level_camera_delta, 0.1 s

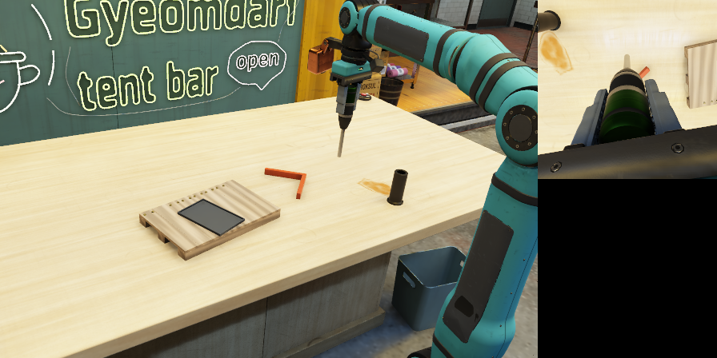R 228 422 1207, -1 100 1, -73 0 -69, 38. Base. Camera 725, 3 47 88, 100 -7 0

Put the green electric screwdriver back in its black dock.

R572499520500500499484 B500500500
